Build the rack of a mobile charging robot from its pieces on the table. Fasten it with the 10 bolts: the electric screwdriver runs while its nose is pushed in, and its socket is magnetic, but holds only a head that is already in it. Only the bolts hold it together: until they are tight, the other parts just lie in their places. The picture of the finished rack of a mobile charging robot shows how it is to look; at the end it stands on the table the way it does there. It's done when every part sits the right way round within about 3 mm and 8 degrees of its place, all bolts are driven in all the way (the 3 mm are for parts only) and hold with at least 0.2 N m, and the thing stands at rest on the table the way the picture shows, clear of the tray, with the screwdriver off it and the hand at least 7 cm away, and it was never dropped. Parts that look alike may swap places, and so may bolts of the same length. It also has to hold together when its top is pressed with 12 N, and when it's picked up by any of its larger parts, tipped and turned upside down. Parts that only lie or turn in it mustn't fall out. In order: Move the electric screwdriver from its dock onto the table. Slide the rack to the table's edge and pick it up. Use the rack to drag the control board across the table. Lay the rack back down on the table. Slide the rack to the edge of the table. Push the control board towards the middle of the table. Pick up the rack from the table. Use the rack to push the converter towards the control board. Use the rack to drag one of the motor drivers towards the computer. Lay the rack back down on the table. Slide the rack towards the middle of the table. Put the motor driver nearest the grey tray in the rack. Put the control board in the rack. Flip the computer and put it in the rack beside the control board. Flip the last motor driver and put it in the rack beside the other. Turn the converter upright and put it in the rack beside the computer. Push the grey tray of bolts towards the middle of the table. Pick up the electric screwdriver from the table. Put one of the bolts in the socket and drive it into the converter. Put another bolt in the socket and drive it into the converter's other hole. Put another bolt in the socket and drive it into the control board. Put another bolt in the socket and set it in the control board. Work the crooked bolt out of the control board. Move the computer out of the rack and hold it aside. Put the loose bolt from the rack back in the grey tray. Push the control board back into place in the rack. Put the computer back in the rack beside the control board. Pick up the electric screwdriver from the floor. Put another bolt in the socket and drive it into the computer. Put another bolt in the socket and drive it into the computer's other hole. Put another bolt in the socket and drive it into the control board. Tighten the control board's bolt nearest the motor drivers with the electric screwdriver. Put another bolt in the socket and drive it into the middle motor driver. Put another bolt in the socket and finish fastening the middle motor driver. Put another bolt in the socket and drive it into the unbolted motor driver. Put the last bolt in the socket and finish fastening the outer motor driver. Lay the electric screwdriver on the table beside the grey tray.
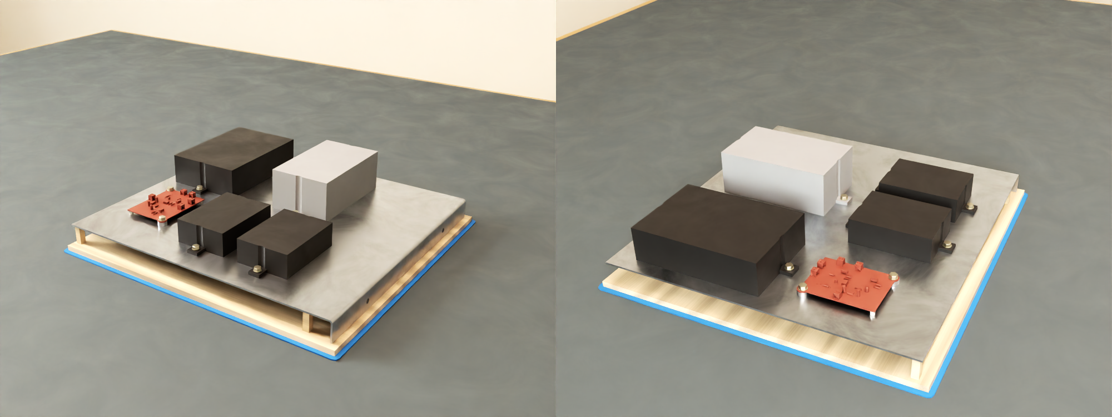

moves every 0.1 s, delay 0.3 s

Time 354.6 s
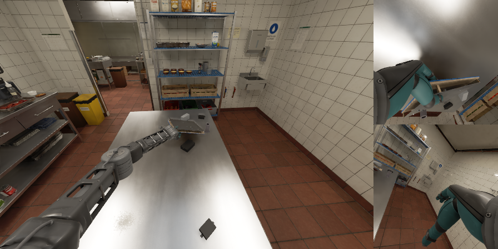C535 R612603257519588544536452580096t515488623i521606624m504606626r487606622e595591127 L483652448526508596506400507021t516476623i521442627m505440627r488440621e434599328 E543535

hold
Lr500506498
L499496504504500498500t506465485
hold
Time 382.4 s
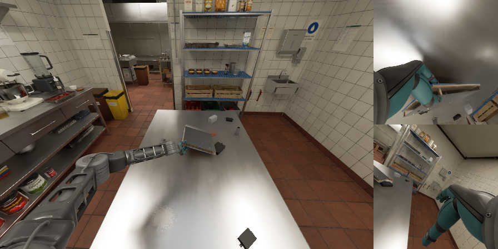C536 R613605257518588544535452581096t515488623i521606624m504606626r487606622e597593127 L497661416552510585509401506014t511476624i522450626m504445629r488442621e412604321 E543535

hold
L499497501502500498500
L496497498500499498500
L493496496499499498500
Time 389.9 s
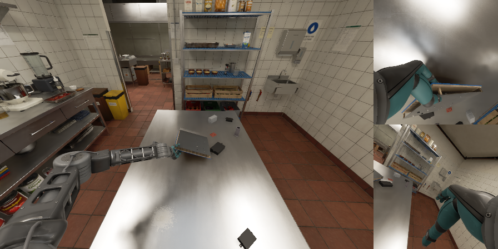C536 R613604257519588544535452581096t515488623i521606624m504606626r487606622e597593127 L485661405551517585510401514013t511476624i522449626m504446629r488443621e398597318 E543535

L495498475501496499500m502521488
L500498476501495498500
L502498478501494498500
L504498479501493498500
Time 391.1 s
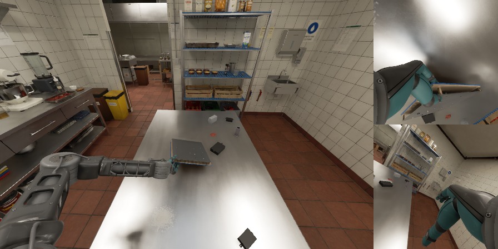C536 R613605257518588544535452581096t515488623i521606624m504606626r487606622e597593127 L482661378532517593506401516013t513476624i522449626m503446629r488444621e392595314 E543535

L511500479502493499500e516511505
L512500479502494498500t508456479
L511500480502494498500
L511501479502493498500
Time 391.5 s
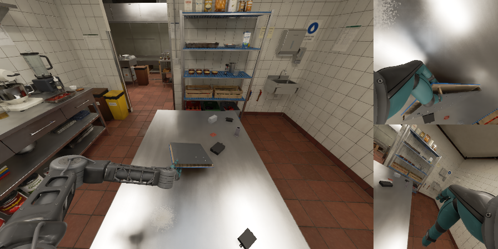C536 R613605257518588544535452581096t515488623i521606624m504606626r487606622e597593127 L486661369523517596504401516013t513476624i522449626m503446629r488444621e396600315 E543535

L513502479503493498500r500504499
L514502479503493498500t508456480
L513502480503494499500
L514501481502494499500r501505498
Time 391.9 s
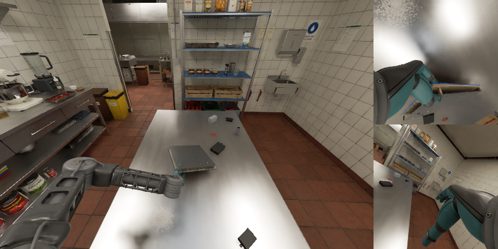C536 R613604257518588544535452581096t515488623i521606624m504606626r487606622e597593127 L490662361514516598502401516013t513476624i522449626m503446629r488444621e402605317 E543535

L515501482503493499500t507456480
L516501481503493498500
L515502480503493498500
L515502480503494499500
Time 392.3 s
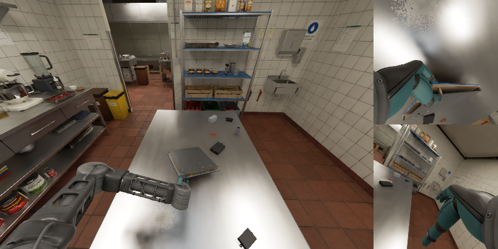C536 R613604257519588544535452581096t515488623i521606624m504606626r487606622e597593127 L495663352505515599500401515013t513476624i522449626m503446629r488444621e410612317 E543535

L516502480503494499500
L517502480503494499500
L517503479503493499500t507456480
L517503479503493499500
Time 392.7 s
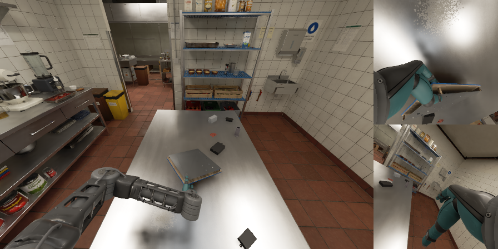C536 R613604257519588544535452581096t515488623i521606624m504606626r487606622e597593127 L501665345495514599498401513013t513476624i522449626m503445629r489444621e420620316 E543535

L517503479503494499500
L516503479504494499500
L516503479504494499500t507456480
L517503478503494499500
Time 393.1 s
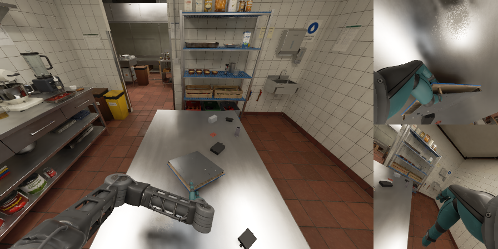C536 R613604257519588544535452581096t515488623i521606624m504606626r487606622e597593127 L507666336486512598496401512013t513476624i522449626m503445629r489444621e432626313 E543535

L518503478503495500500e531505491
L519504479503495500500r500505498e538485504
L519503481504494499500t507456480e543471512
L519502483504494499500e544471509
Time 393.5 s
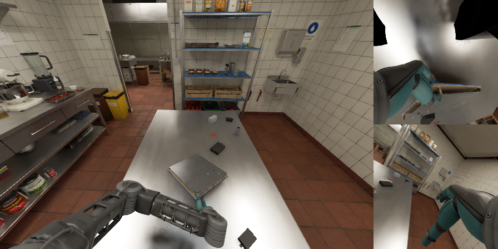C536 R613604257519588544535452581096t515488623i521606624m504606626r487606622e597593127 L514668328478511597494401509013t512476624i522449626m503445629r489443621e442631308 E543535

L519503482503494500500e541479500
L519504482502494501500e539484494
L519503482503494500500e536488489
L519502484503494500500e532492487
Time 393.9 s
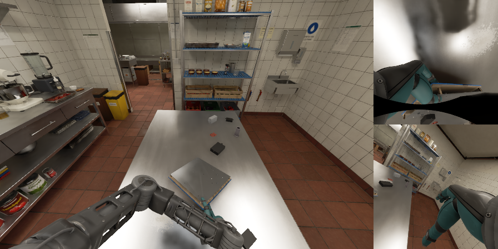C536 R608605256519588544536452580096t515488623i521606624m504606626r487607622e590593126 L517670320471508595493400506013t512476624i522449626m503445629r488443621e454624312 E543535

L517502485503495500500
L511501491e517498490
L504500496t507457480
hold
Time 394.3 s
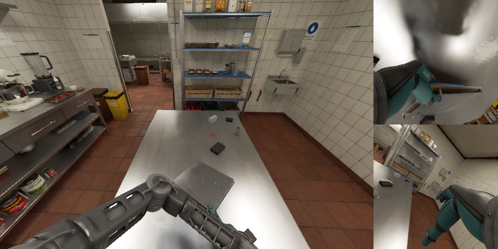C536 R608605256519588544536452580096t515488623i521606624m504606626r487607622e590593126 L524672312463507593494400505013t512476624i522449626m503445629r488443622e468619308 E543535

hold
hold
hold
hold
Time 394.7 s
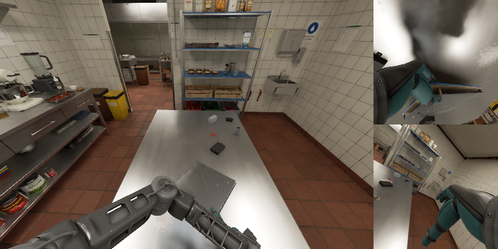C536 R613605257518588544535452581096t515488623i521606624m504606626r487606622e597593127 L531673310459506591494400504013t511476623i522449626m503445629r488443622e477618305 E543535

hold
Lr501506497
hold
hold
hold
Lr500505498
hold
hold
hold
Lr500506498
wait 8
Lr501507497
hold
hold
Lr500506497
hold
hold
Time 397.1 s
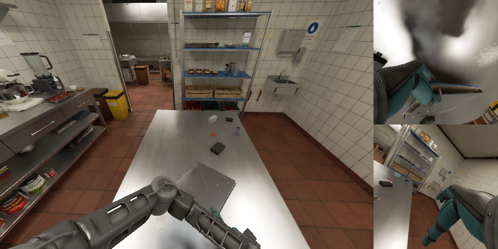C536 R613605257518588544535452581096t515488623i521606624m504606626r487607622e597593127 L531672310460506591494400504013t511476623i522449626m503445629r488443621e477618305 E543535

hold
hold
Lt508457481
hold
hold
hold
hold
hold
hold
hold
hold
hold
hold
hold
hold
hold
hold
hold
hold
hold
hold
hold
hold
hold
Lt507457481
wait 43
Lr501507497
hold
hold
Lr501506497
hold
hold
Lr500505498
hold
hold
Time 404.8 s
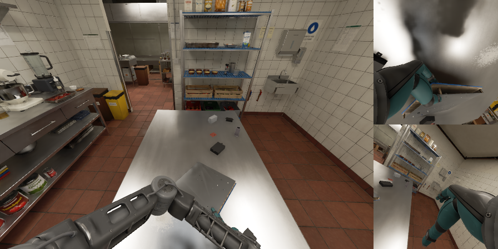C536 R613605257518588544535452581096t515488623i521606624m504606626r487606622e597593127 L531672310459506591494400504013t511476623i522449626m503445629r489443621e477618305 E543535

B500499501
hold
L501499499r501506498 B501499502
B502499503
L501498499502501500500 B502498504
L501498499 B502497504
L500499499502501500500t508457481 B502497505
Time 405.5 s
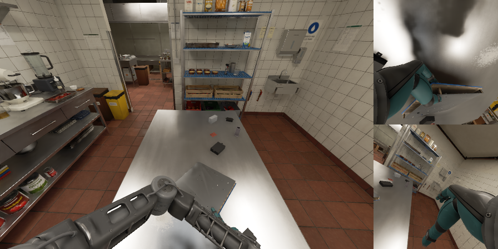C536 R613605257518588544535452581096t515488623i521606624m504606626r487606622e597593127 L531673310459506591494400504013t511476623i522449626m503445629r488443621e477618305 E543535

L500499498502501500500 B502497506
L501498498502501500500 B503497507
L501498497502502500500 B503496507
L501498498 B503496508
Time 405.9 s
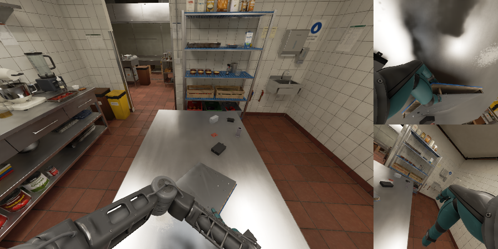C536 R613605258518588544535452581096t515488623i521606624m504606626r487606622e597593127 L531673309460506592493400504013t511475623i522449626m503445629r489443621e477618305 E543535

L501499497502502500500 B504496508
L500499497 B504495509
L501498498502502500500 B504494509
L501499497502502500500 B505494510
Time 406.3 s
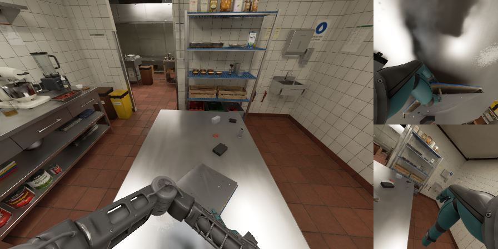C535 R608605257519588544536452580096t515488623i521606624m504606626r487606622e590593127 L527673308464506593493400504013t511475623i522449626m503445629r489443621e472618306 E543535

L501499497502502500500m503522487 B505494511
L501498497502502500500 B505493512
L500498497502503500500 B505493512
L500498497502503500500 B506493513
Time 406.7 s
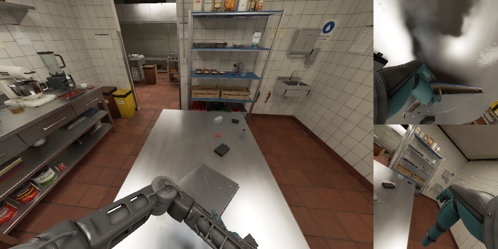C535 R613605259518588544535452581096t515488623i521606624m504606626r487606622e597594129 L532673308465506593493400504013t511475623i522449626m503445629r489443621e477619306 E543535

L501499497502503500500 B506492514
L501499497502503500500r500506498 B506491514
L500499497502503500500 B506491514
L500498497502503500500 B506491515
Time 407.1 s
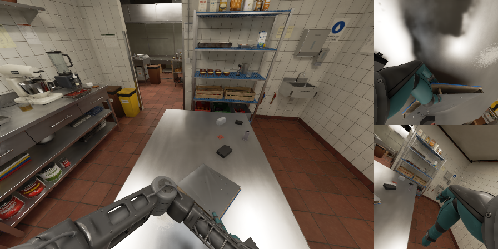C535 R612605259518588544534452581096t515488623i521606624m504606626r487606622e597594129 L530673306468506595494400505013t511476623i522449626m503445629r489443621e475619305 E543535

L500498497502503500500 B506491516
L500498496502503500500 B507490516
L500498497502503500500r500506497 B507489516
L500499497502503500500 B507489517
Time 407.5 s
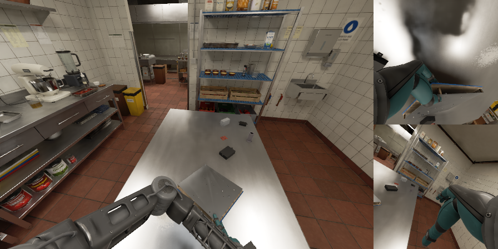C535 R612605259518588544534452581096t515488623i521606624m504606626r487606622e597594128 L530673304472506596494400505013t511476623i522449626m503445629r489443621e475619305 E543535

L500499497502504500500 B507489518
L499499497502504500500 B507488518
L499498497502504500500 B506488518
L500498497502504499500 B507487519
